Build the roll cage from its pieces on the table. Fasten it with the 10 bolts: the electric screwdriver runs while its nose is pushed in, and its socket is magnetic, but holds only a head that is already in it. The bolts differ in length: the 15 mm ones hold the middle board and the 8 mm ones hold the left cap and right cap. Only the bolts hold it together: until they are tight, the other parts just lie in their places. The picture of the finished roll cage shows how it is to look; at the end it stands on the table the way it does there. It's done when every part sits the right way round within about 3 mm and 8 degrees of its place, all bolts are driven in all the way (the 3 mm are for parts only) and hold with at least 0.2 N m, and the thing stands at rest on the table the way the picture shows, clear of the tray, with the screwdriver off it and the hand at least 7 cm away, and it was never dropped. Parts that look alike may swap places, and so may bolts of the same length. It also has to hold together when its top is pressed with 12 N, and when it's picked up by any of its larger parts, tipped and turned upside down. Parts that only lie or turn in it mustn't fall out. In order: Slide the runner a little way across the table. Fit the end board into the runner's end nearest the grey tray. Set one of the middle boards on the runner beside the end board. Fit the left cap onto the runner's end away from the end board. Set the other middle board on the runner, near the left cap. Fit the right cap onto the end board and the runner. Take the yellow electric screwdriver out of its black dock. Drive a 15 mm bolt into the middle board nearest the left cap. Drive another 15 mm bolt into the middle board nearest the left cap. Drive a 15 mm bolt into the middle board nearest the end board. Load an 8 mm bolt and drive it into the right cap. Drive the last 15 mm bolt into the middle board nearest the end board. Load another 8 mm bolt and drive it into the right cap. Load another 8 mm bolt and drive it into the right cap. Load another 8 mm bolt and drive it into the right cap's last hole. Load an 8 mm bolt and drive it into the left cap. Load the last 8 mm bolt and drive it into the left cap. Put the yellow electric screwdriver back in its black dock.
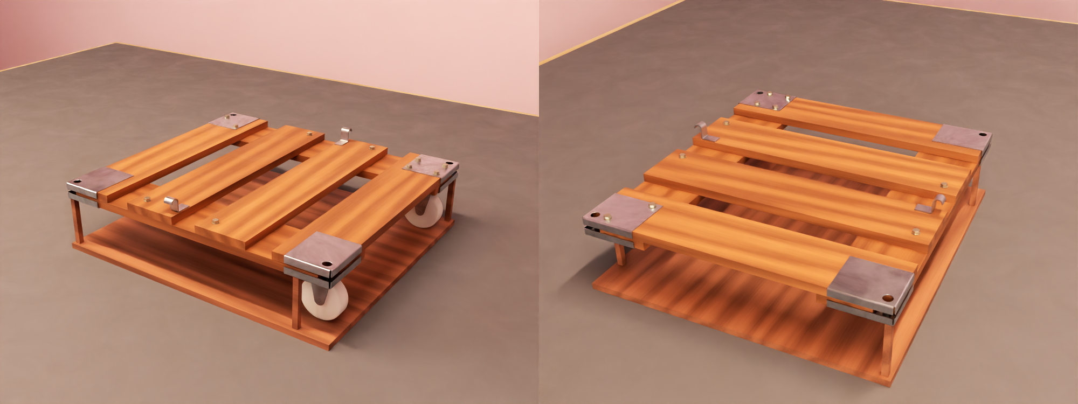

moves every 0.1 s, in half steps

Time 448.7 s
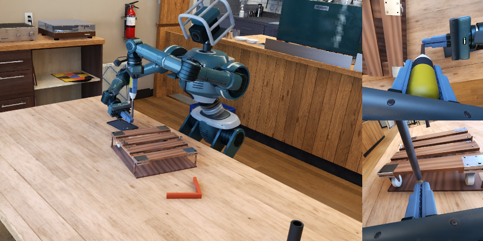C521 R455679698565527429427499432002e431656810 L456642698502600500468501595035e517601658

L499506498
L499506498
L499504498
R500498500 L502502499
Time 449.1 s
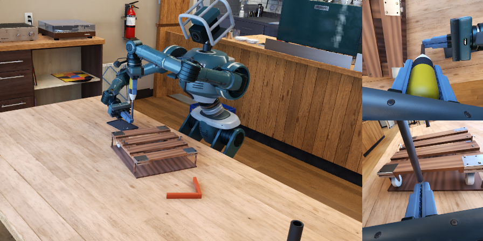C521 R455680698565528429427500432002e431656810 L456643698502600500468501595035e517602658

L502502499500492500500
L502502501500476500500
L501502504499466498500
L499502504499460498500
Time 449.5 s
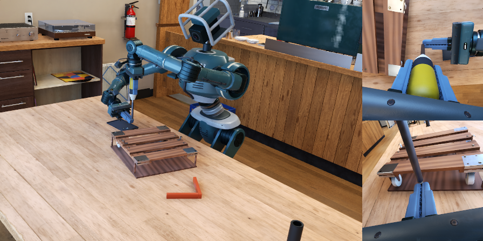C521 R455680698565528430427500432001e431656810 L456643698501600500455501589035e517601658

L499500502500460500500
L498500501500460500500
L498500501502460499500
L500502500500460500500
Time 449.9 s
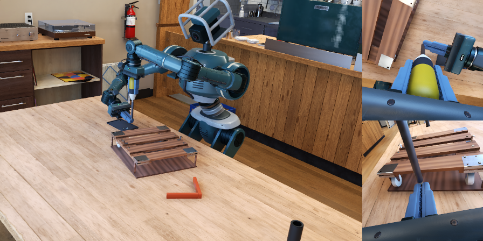C521 R455680698565528430427499432002e431656810 L456643698502600500431501572035e517601658

L502502499500462500500
L502500499500462500500
L500500500500460500500
L498500501500460500500
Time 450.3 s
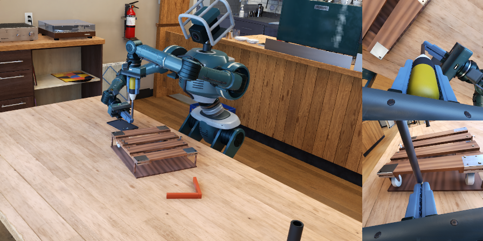C521 R455680697565528429427499432002e431656810 L456643698501600501415501553035e518600658

L500500500500460500500
L500502500500460500500
L500500500500460500500
L500500500500462500500
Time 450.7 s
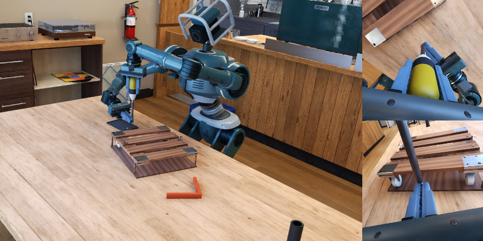C521 R455680697565528429427500432001e431656810 L455643698501600502402500522035e518599658

L500500500500460500500
L500502500500460500500
L498500501500462500500
L498500501500462500500
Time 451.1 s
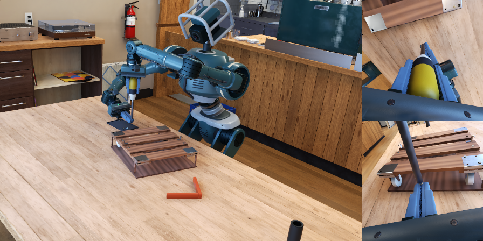C521 R455680697565528429427499432001e431656810 L455644698500600502400500493035e518598658

L500500500500460500500
L500502500500460500500
L500500500500468500500
L500500500499484498500
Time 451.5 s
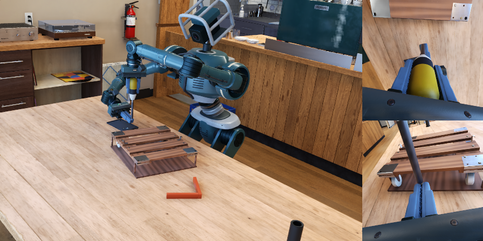C521 R455680698565528429427500432002e431656810 L455644698500600502406500467035e519597658

hold
L501500502500500500500
hold
L500500500
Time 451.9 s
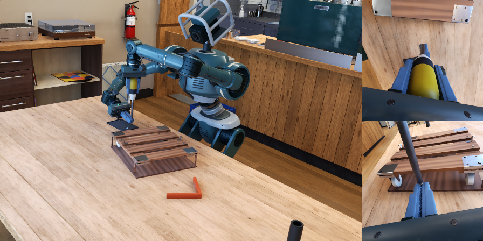C521 R455679698565528429427499432002e431656810 L455643698500600502406501465035e519597658

Le492530494
hold
hold
hold
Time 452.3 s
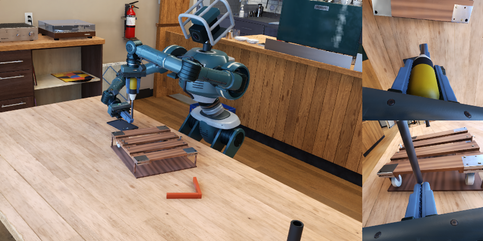C521 R455679698565528429427499432002e431655810 L455643698500600502406501465035e518601657

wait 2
L502502499
hold
L502500501
L501500504500506500500
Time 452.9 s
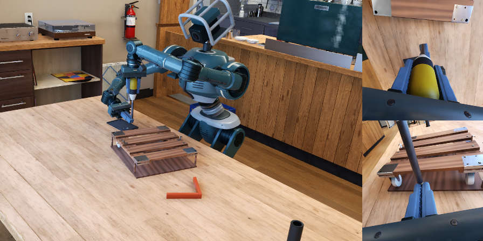C521 R455680698565528430427500432002e431656810 L455644698500600502406500465035e518601657

L499502502500520500500
L498502501500534500500
L498500499500540500500
L499500498500540500500
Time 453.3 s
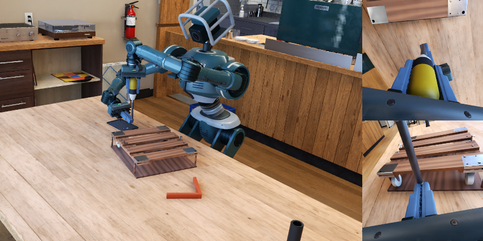C521 R455680698565528429427500432002e431655810 L455644698500600501401501485035e517601658

L501500498500540500500
L502502499500540500500
L502502499500540500500
L502500501500540500500
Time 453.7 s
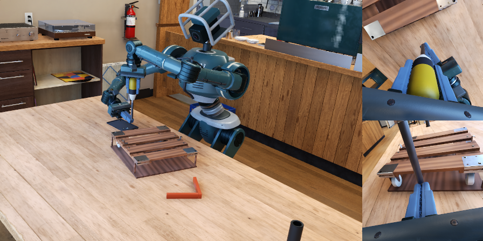C521 R455679697565528429427499432001e431655810 L455644698501600501401500510035e517602657

L501500502500540500500
L501500502500540500500
L501500502500538500500
L502500499502540499500
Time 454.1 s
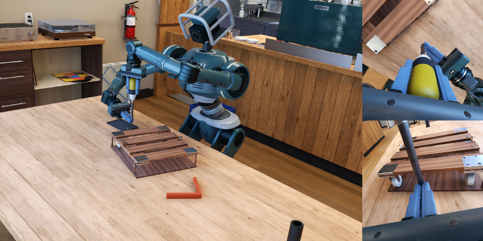C521 R455679698565528429427499432002e431656810 L455644698501600501409500542035e517603657

L502502499501540498500
L502502499499538498500
L502500501500538500500
L502500499500540500500
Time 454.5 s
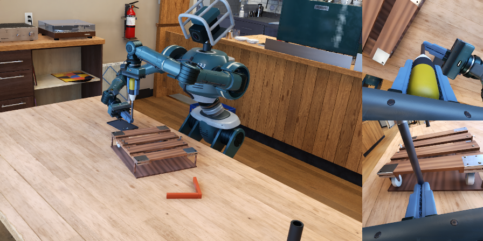C521 R455680698565528429427500432002e431656810 L456644698501600500422501563035e516604657

L500500500501540498500
L500502500499540498500
L502502501500540500500
L502500499500540500500
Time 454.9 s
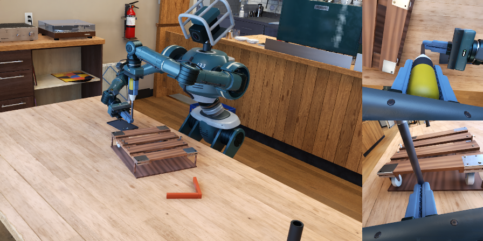C521 R455680698565528430427500432002e431656810 L456644698501600500448501585035e516605657

L500500500502538499500
L500500500499534498500
L501502502500520500500
hold
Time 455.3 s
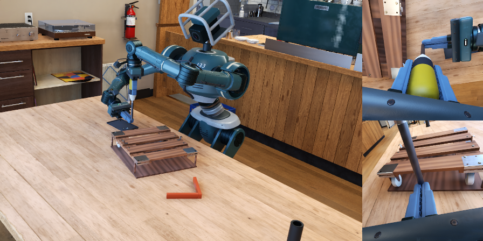C521 R455680698565528429427499432002e431655810 L456644698501600499468501595035e516606658

R500498500
L500500500
Le498512501
hold
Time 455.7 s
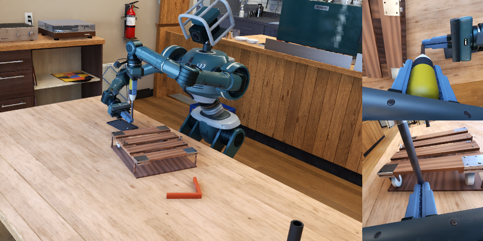C521 R455680698565528430427500432002e431656810 L456644698501600500468501595035e516606658

hold
hold
hold
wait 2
R500500500500500500514
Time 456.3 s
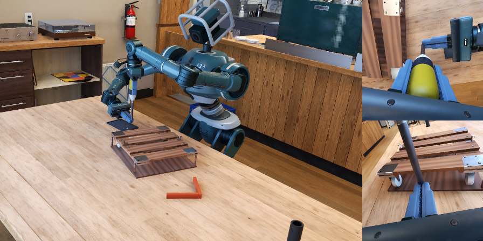C521 R455680698565528429427499432002e431656810 L456644698501600500468501595035e516607658

R500500500500500500510
hold
hold
hold
R499498504
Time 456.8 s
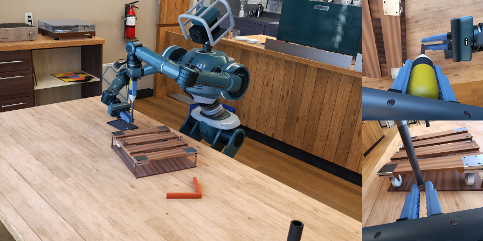C521 R455680698565528430427499432012e431656810 L456645698502600500468501595035e516607658

R495496510
R487496518501500502500 L499496496
R481496526504500507500 L497492488e504486499
R478498533507498517500 L492482471e510470497
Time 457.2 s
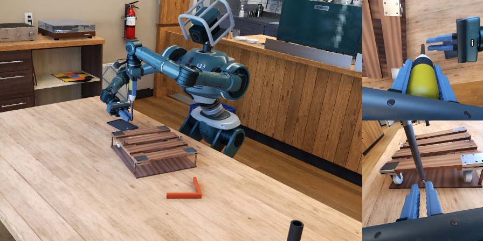C521 R453679701565530430427499432012e431654813 L455644697502600500468501595035e516606657

R483502534512494528500 L485470454e512462499
R489508534519490543500 L477468434e512462499
R495514533526486555500 L473474420
R497516532529482558500 L472486417500498500500
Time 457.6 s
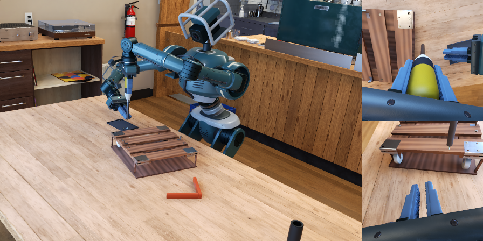C521 R450680708556556439434487426012e428644816 L451639684502600500468500595035e518600657

R495516533531480558500 L472500425
R495514533531478556500 L479506442
R494512531532478553500 L487508462
R493512533536476552500 L494504481
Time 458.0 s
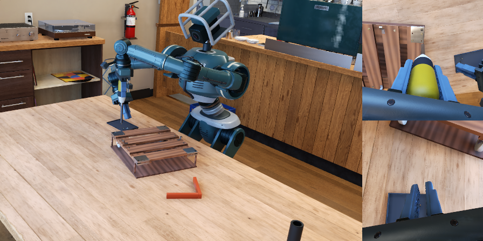C521 R449683715535586463452482414012e425639810 L446640671502600500467500594035e517601657

R492512538540472553500
R494516535539474547500 L499498498
R494518529532478539500 L500498500
R495524520524482526500
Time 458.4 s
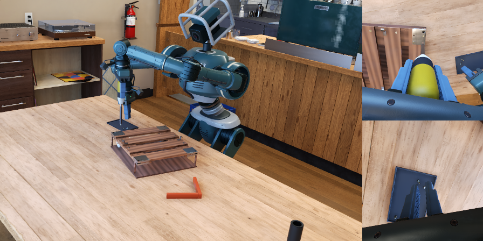C521 R448686722507599491473494404012e422636799 L446640670502600500467501594035e517601657

R498528513517488516500
R500526506509494508500
R501520504503498503500
hold
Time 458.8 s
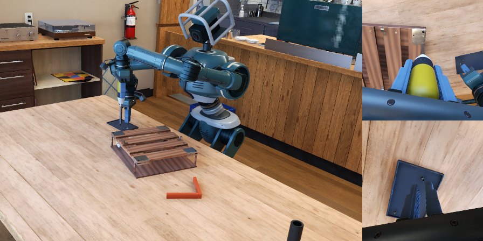C521 R447691724499600500479499402012e422638795 L446640671502600500467501594035e517601658

R502504499
L500498500
R500500500
hold
hold
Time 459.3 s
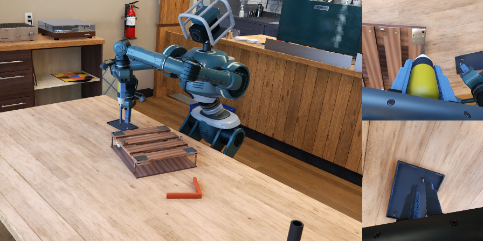C521 R447692724499600499479499402012e422638795 L446640671502600500467501594035e517601658

hold
hold
hold
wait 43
R500504500500496500500 L500500500
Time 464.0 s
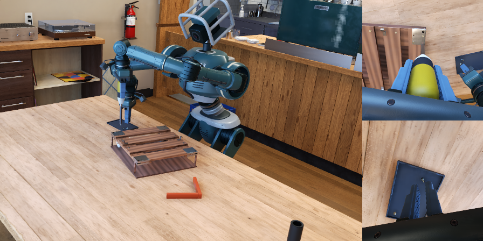C521 R447692724499600499479499402012e422638795 L446640671502600500467501594035e517601658

R498512501500492500500 L500502500
R498522501500488500500 L500506500
R500528500500484500500 L502512499
R500526500500482500500 L502518501
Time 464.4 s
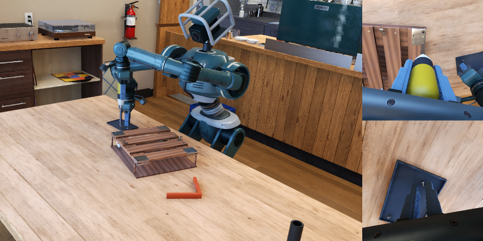C521 R447697724499600500489499401012e422640795 L446642670502600500467501594035e517602657

R500520500500484500500 L502522501
R500512500 L502520501501502502500
L502516499
L502510499
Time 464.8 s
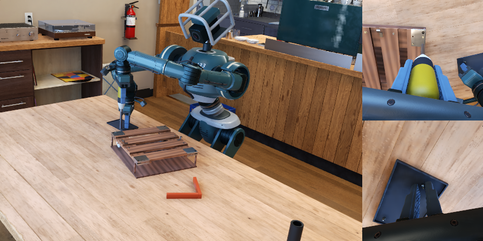C521 R447699724499600500494499400012e422641795 L447646671501600500468500595035e518604655

L502506501
L501504502
L500500500
hold
hold
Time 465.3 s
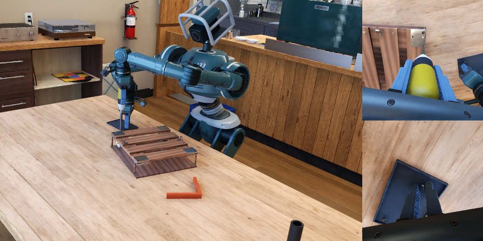C521 R447699724499600499494499400012e422641795 L447647671501600500468500595035e518605655

hold
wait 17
R500502500
R499504498 L502500501
R501508498
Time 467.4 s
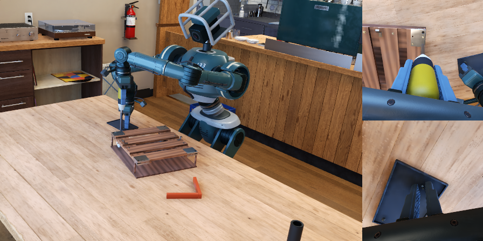C521 R447699723499600499494499400012e422641795 L447647671501600500468500595035e519605655

R502510499 L502502499
R500508500
L502500499
hold
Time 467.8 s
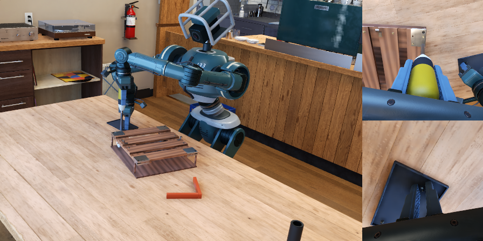C521 R447701723499600500494500400012e423641795 L447648671501600500468500595035e519605654

L501500502
R500500500500498500488
L500500500
R500500500500500500500
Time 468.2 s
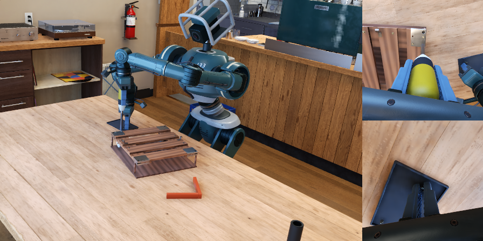C521 R447701723499600500495500400006e423641795 L447648671501600500468500595035e519605654

hold
L500500500
hold
L500498500
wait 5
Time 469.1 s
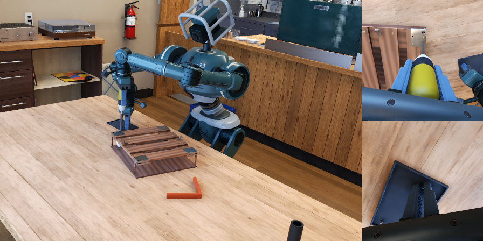C521 R447701723499600500494500400006e423641795 L447648671501600500468500595035e519606654

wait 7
L500500500
L500506500
L500510500
L500510500
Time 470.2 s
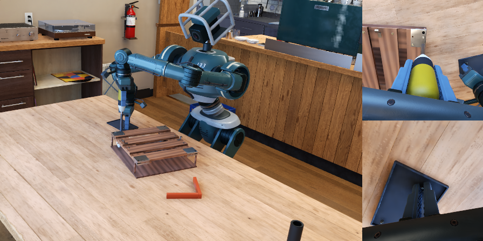C521 R447700723499600500494500400006e423641795 L447649671501600500468500595035e519606654

L499512498
hold
L499510498
hold
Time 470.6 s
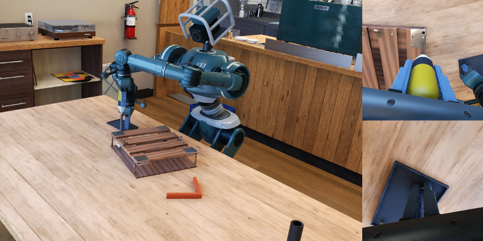C521 R447701723499600500494500400006e423641795 L447650671501600500468500595035e519606654

L502510499
hold
L501510502
hold
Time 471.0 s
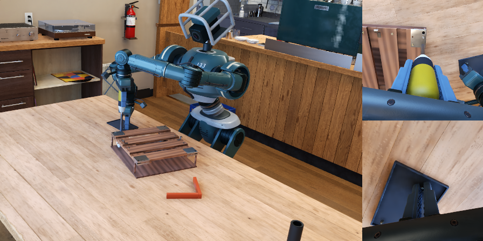C521 R447701723499600500494500400006e423641795 L447650671500600500468500595035e519606653

L499510502
L498510501
hold
hold
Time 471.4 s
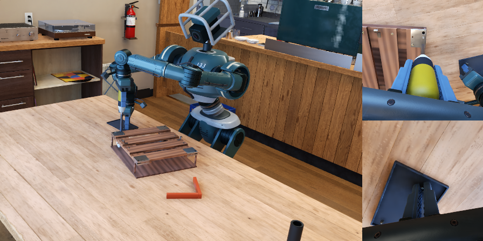C521 R447700723499600500494500400006e423641795 L447650671501600500468500595035e519606654

L500510500
hold
hold
hold
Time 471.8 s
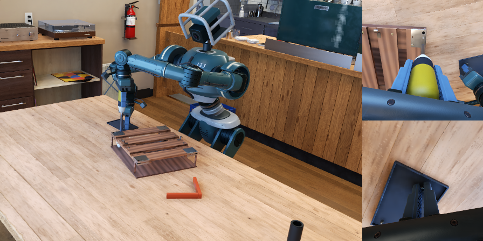C521 R447700723499600500494500400006e423641795 L447650671501600500468500595035e519606654

hold
L500510500
hold
hold
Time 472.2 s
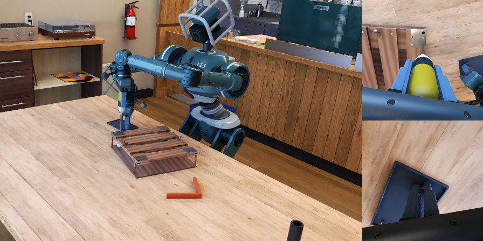C521 R447700723499600500494500400006e423641795 L447650671501600500468500595035e519607654

L500510500
hold
hold
L500510500
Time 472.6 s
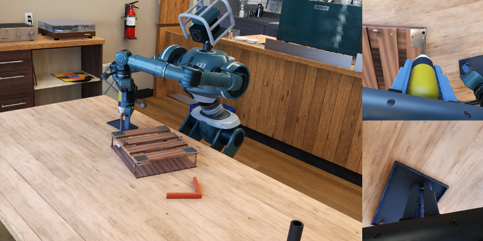C521 R447700723499600500494500400006e423641795 L447651671501600500468500595035e519607654

R500498500
R500494500
R500488500 L500510500
R501484502
